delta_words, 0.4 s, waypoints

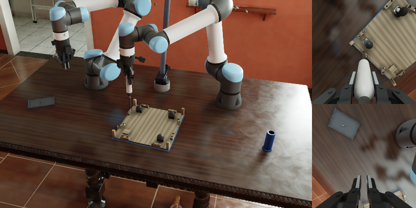R -477 799 1555, 0 100 0, 70 0 71, 11. L -141 852 1488, 0 100 -1, 45 -1 -89, 29. Camera 1075, 0 56 83, 100 -1 0

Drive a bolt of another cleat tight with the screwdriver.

R right 0 L right 13 down 9 near 1 tipaway 0 close 10
